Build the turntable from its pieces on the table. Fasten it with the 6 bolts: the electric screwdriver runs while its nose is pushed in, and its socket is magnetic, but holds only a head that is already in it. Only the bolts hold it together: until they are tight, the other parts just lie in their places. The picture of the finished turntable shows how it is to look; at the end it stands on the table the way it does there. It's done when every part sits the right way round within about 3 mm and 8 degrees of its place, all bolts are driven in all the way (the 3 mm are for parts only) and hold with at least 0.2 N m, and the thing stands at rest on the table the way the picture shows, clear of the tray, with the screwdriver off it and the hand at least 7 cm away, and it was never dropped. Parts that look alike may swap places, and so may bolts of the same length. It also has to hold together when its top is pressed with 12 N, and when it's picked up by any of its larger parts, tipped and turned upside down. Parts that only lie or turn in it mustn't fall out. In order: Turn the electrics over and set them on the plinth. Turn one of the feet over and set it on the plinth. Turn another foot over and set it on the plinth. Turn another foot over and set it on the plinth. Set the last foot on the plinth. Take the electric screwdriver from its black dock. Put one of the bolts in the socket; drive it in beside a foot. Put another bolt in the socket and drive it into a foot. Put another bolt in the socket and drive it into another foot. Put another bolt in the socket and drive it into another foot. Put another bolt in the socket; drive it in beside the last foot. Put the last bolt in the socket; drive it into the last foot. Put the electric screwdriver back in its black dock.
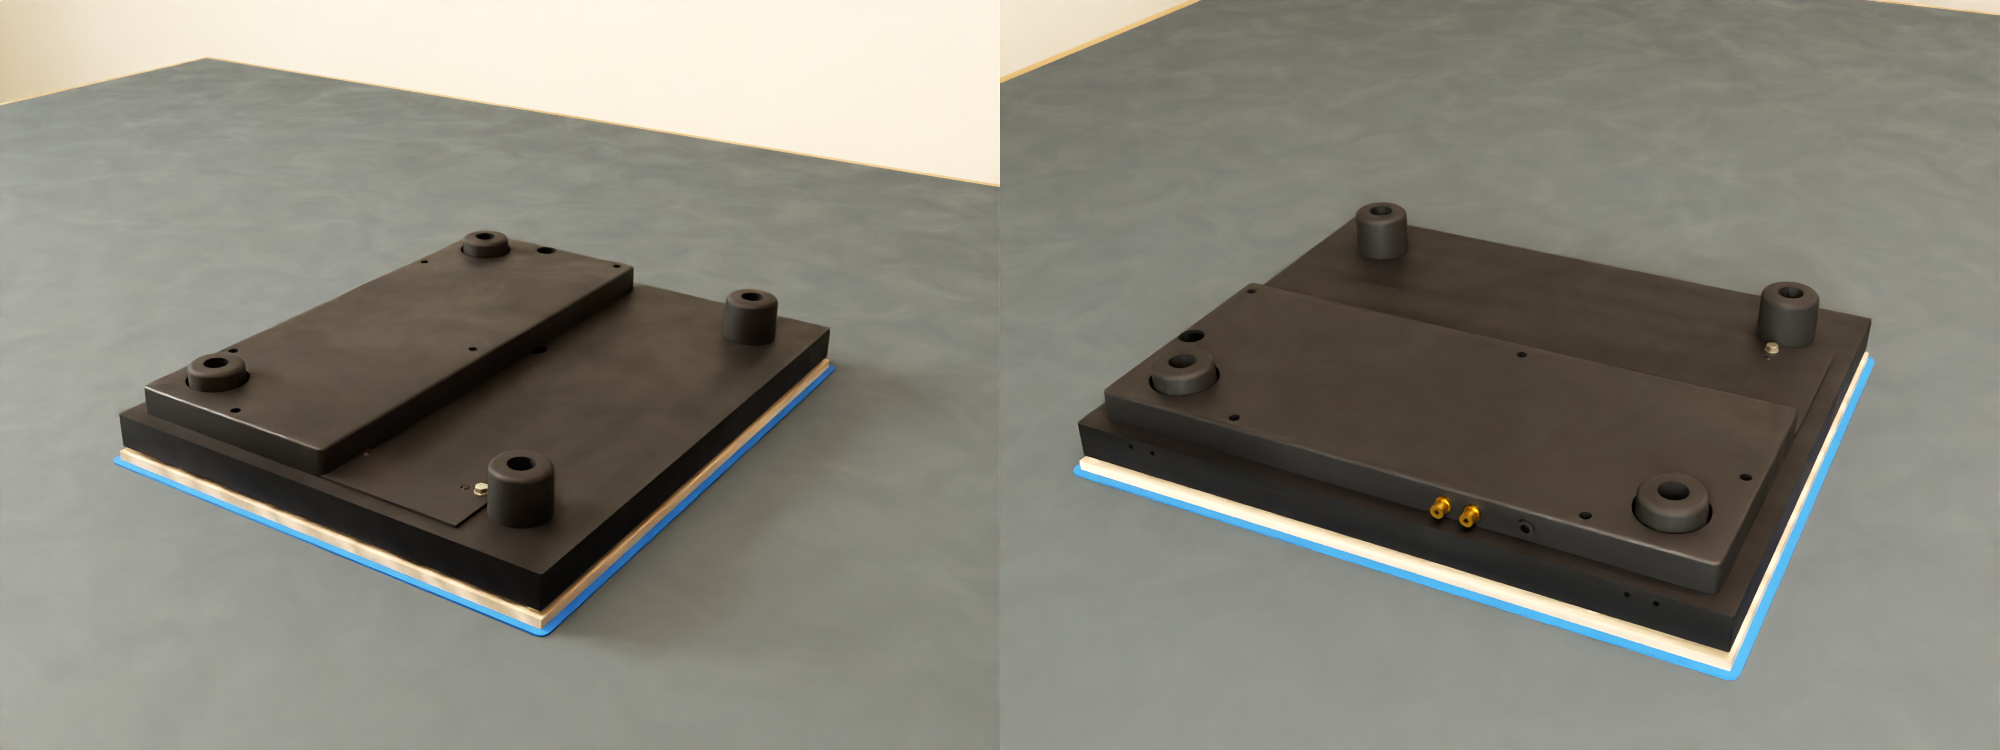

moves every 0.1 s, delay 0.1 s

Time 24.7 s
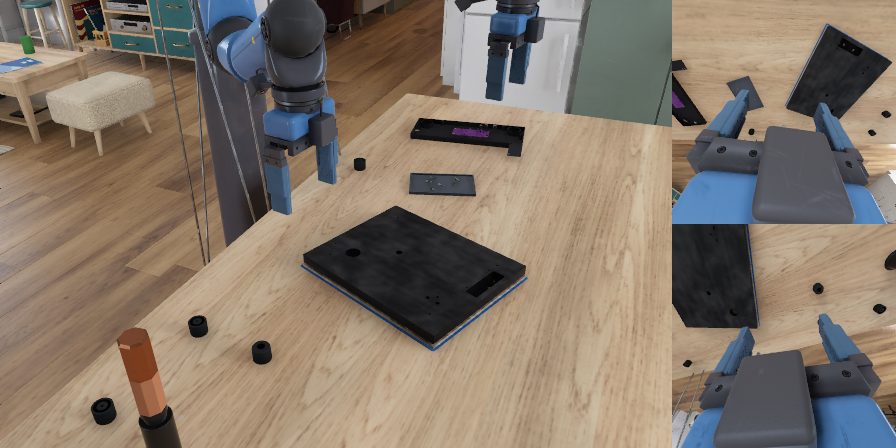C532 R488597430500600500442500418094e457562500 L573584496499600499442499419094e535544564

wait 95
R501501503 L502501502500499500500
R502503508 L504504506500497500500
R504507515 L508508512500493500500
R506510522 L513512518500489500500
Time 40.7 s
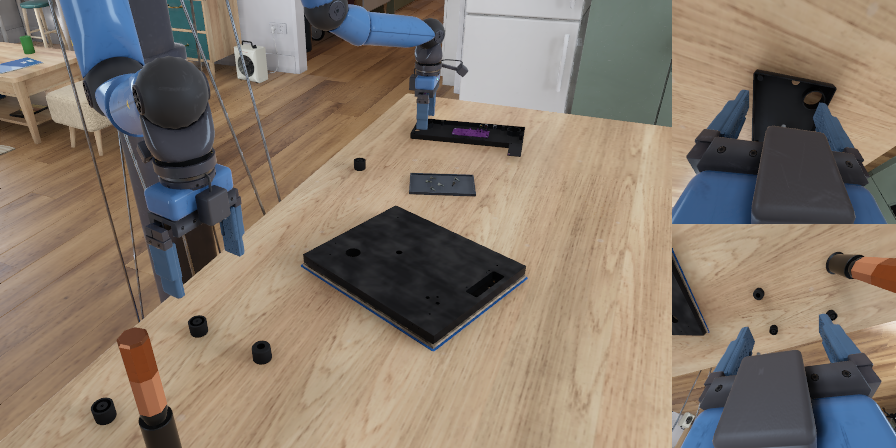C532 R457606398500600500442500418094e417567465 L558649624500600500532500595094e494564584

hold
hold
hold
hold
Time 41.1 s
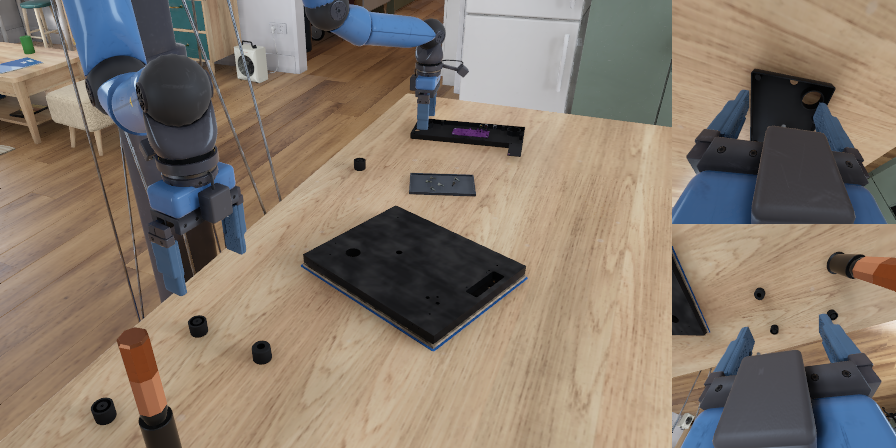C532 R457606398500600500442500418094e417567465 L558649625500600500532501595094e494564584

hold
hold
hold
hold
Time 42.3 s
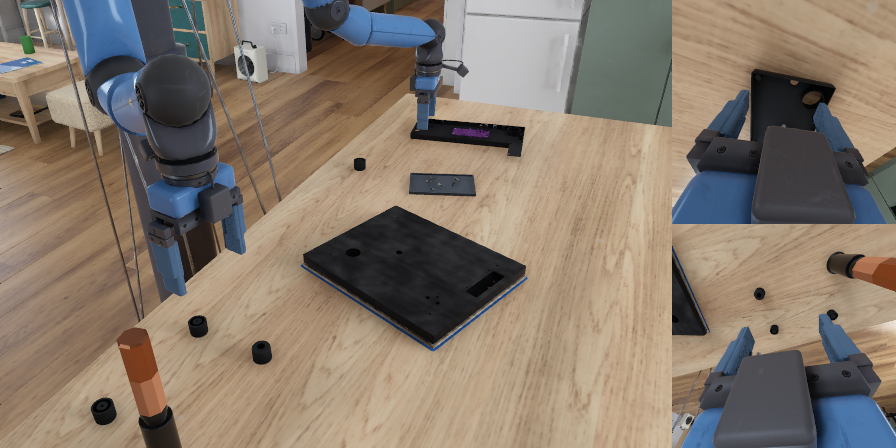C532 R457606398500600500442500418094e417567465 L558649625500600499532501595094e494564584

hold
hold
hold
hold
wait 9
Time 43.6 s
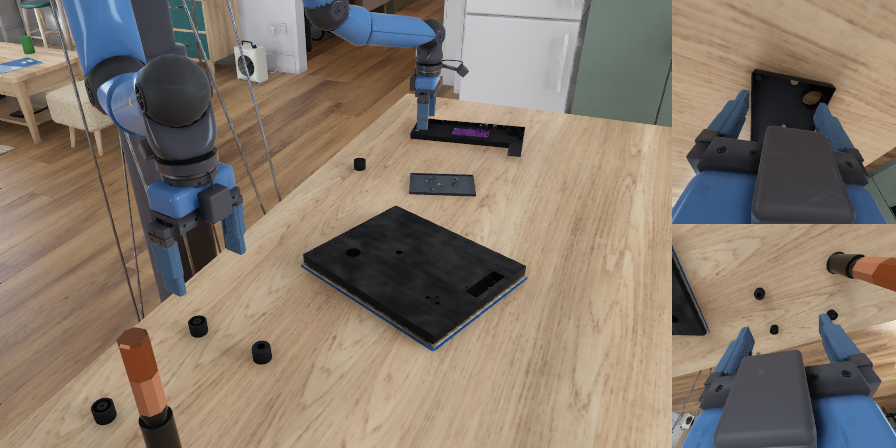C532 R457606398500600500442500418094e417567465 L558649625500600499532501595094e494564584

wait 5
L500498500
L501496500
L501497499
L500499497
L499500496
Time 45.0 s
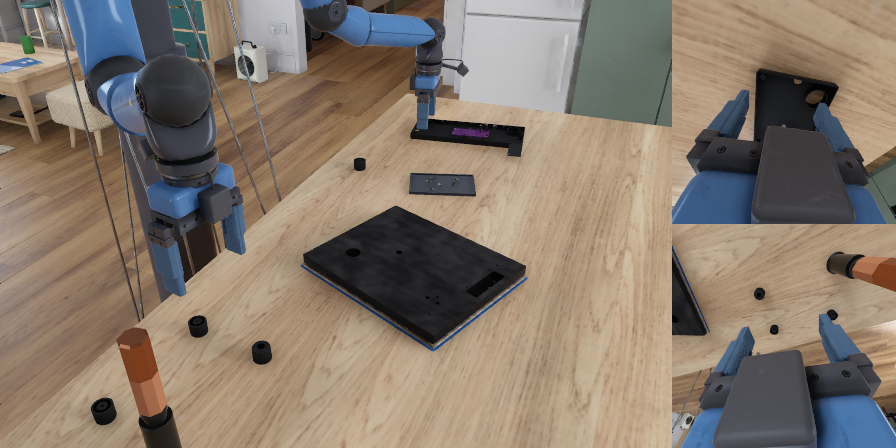C532 R457606398500600500442500418094e417567465 L558648623500600500532501595094e492564583

hold
L499500500
hold
hold
hold
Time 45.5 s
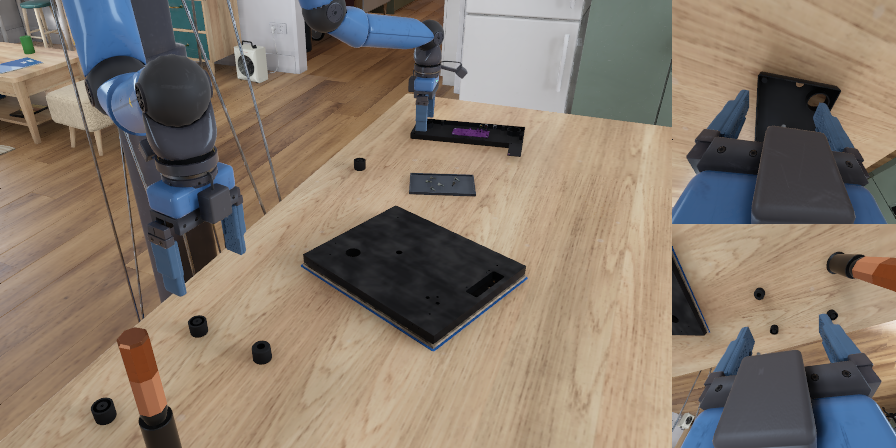C532 R457606398500600500442500418094e417567465 L557649623500600499532501595094e492565582

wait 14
L500500500
L500501500
L500502500
L500503501
L499504502
L499505502
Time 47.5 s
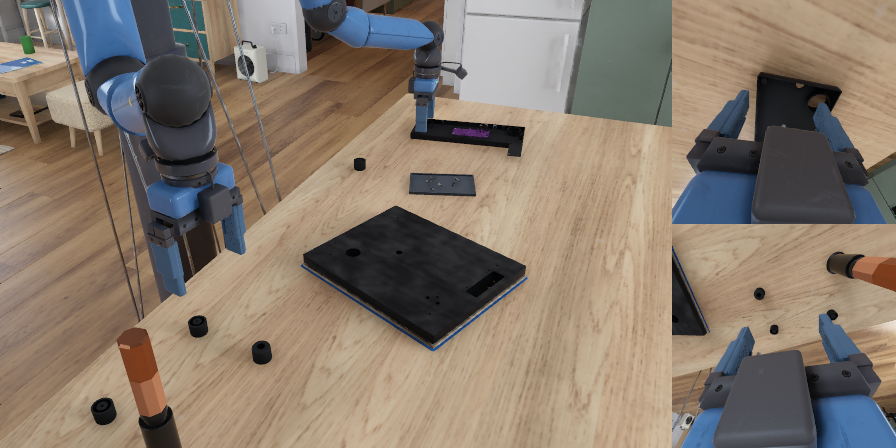C532 R457606398500600500442500418094e417567465 L557650623500600499532501595094e492564583

L499505501
L499504501
L500504501
L500505501
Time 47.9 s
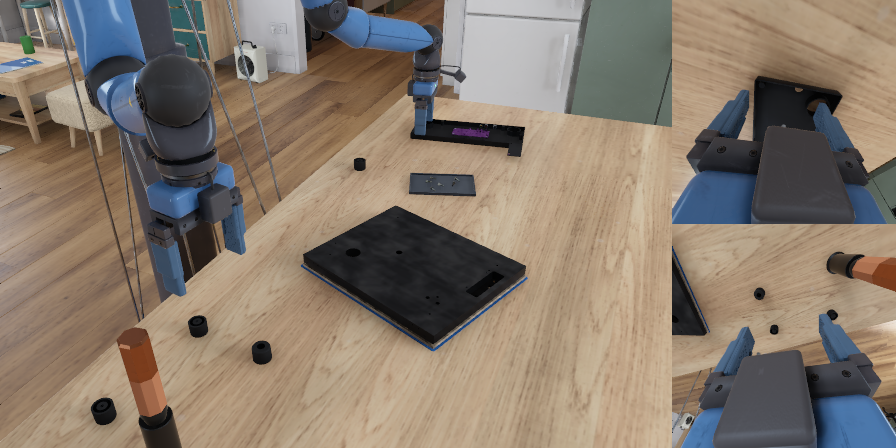C532 R457606398500600500442500418094e417567465 L556652623500600499532501595094e493564583

L500505500
L500505500
L500505500
hold
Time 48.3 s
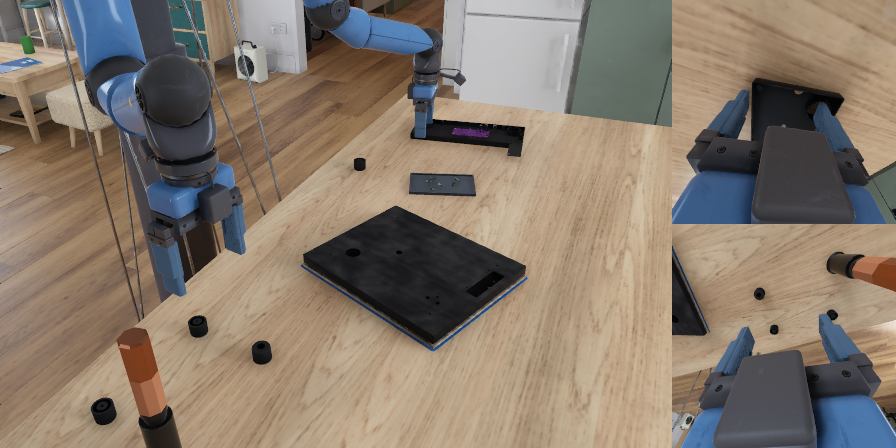C532 R457606398500600500442500418094e417567465 L557655624500600499531501595094e494564584

L499501500500500500460
L499501500500500500460
L499502500500500500460
hold
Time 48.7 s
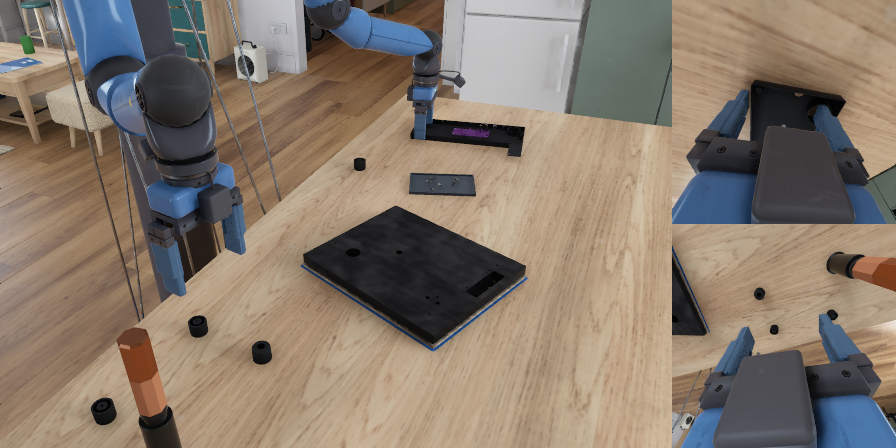C532 R457606398500600500442500418094e417567465 L556656624500600499531501595094e494564584

L500501500500500500460
L500501500500500500460
L500501500500500500460
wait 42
R504499502501498499500 L500499500
R509498505501496497500 L500496499
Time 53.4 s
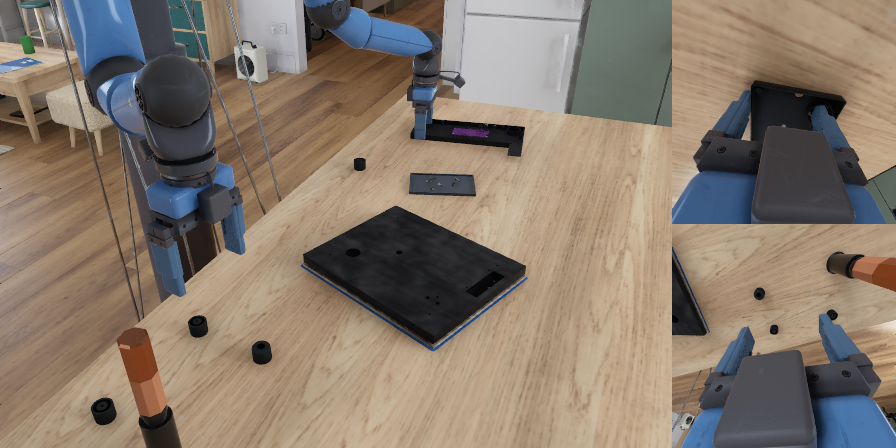C532 R457606398500600500443500418094e417567465 L556656624500600500532500595086e494564584

R516496510502492494500 L501491498499500500500
R523495515504488491500 L501487495498501499500
R531492520505485489500 L503485488496503497500
R538488524506481486500 L505484479493505496500
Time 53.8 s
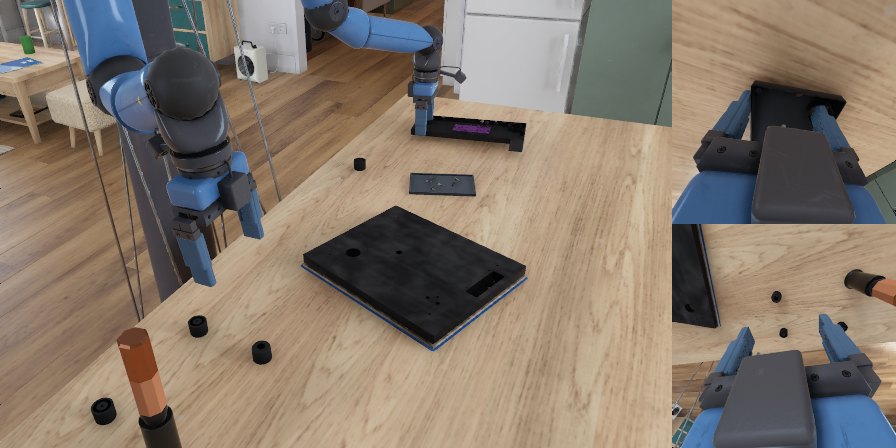C532 R466604404510599505456509411094e418567465 L557652622500600498533502594086e493564583

R542486528507479484500 L508484471490508495500
R544484530507479483500 L510486464487510493500
R543482532507479482500 L510488456484511491500
R541481535506479482500 L509488449482513490500
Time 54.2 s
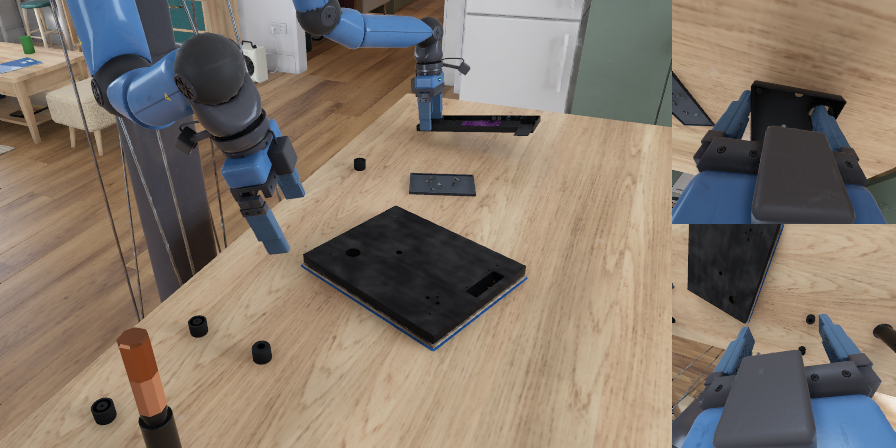C532 R485598416529593520489524404094e420566464 L560645608507598481546514588086e489566580

R539479535506479482500 L508488445482513489500
R537477533507479482500 L506489445483513488500
R535477534507480481500 L503489445483513488500
R533478536507481481500 L502488445483513488500
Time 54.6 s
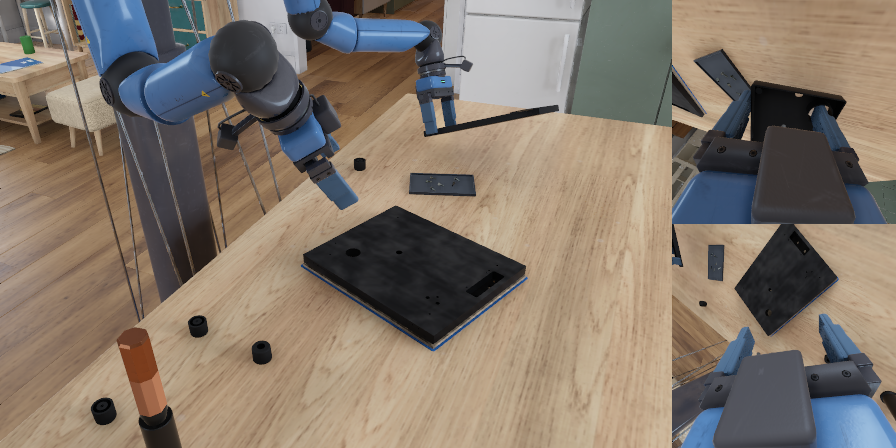C532 R502588431543581540527531409094e424565463 L563640584516588455565525571086e484567576

R532476539508482481500 L500487445483512488500
R531473541509482481500 L499485445483512489500
R527470541509483481500 L497483446483512489500
R523468539510483481500 L495483447483512489500
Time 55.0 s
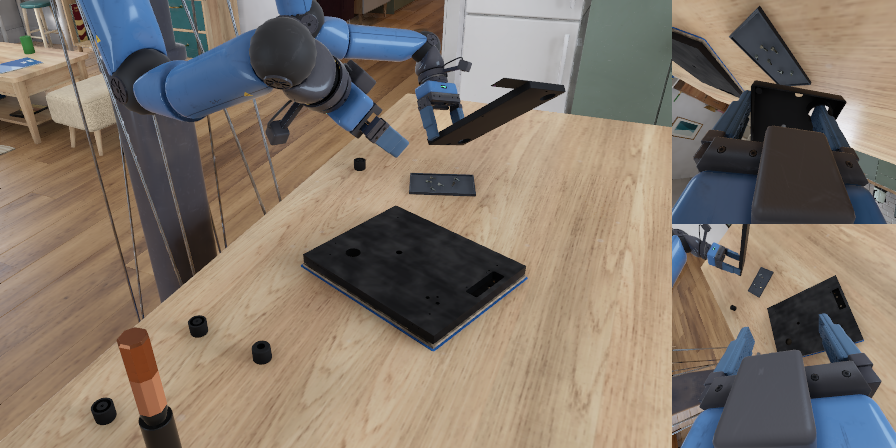C532 R516577448549562562559528425094e428564462 L562634560518571432582528551086e480568573

R521467539511483482500 L491483447483512490500
R521465538512484482500 L487482446484512491500
R518464537513485482500 L486480448484512491500
R515462537513485482500 L486478451484512491500
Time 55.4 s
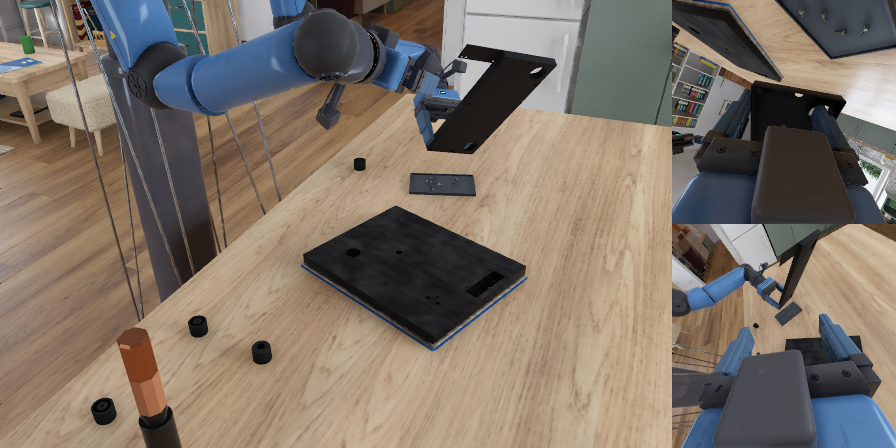C532 R526563465545537581582519446094e435562461 L558626536513550414593525528086e477568570

R513462536513486483500 L484476453484513492500
R512464533513487485500 L482476454484513493500
R510470527512490488500 L480476454485513493500
R507476520509492491500 L478476455485513493500
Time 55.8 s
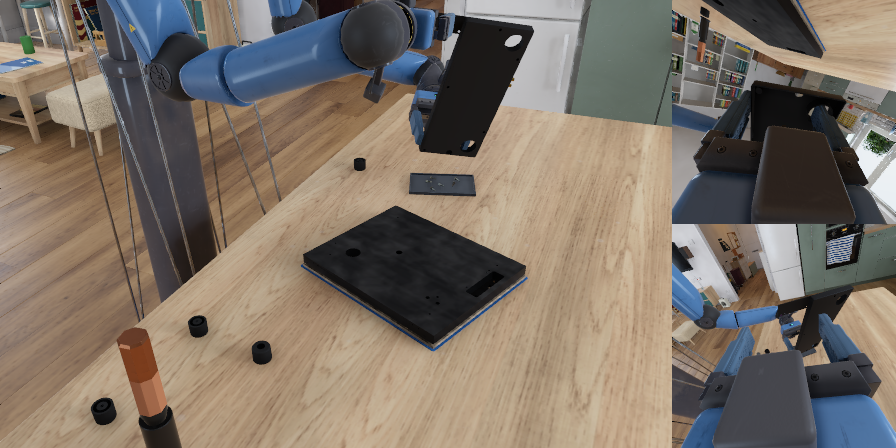C532 R532547480532511594594505467094e443559461 L550616516500528404598517505086e476568569

R504484512506495494500 L476477458485513494500
R501492506504498497500 L476479462486513494500
R500496502502499499500 L479480467488511495500
L483481473490509496500
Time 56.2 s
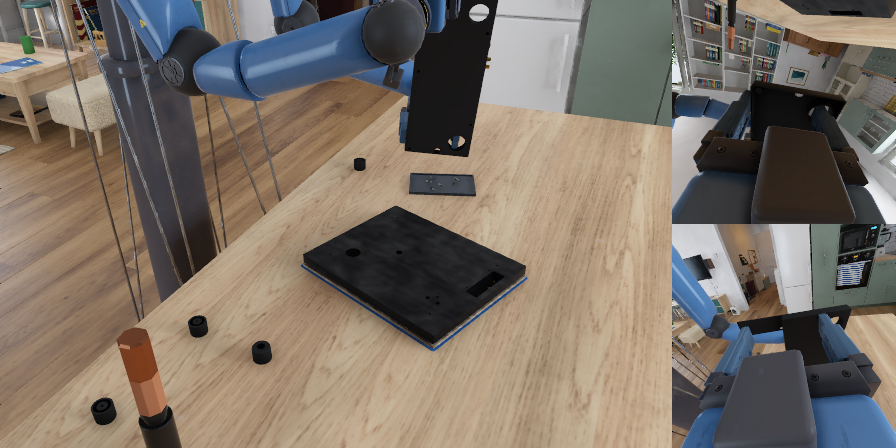C532 R533541485526500596596500474094e447557462 L540607498483509402598506483086e478568568

L488485481493506497500
L492491488495504499500
L496495495
hold
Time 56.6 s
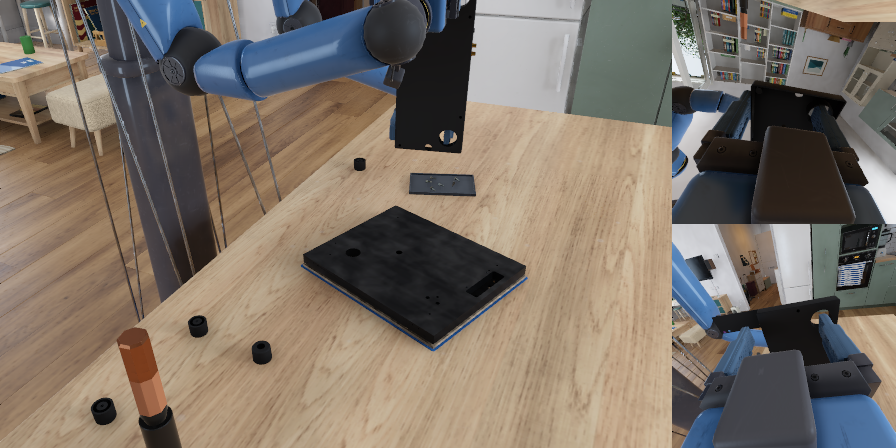C532 R533541485526500597597500474094e447557462 L535601490474500403597501474086e479568566

hold
hold
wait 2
R500504500 L500504500e500504500
R500510501e500511500 L500510500e500510500
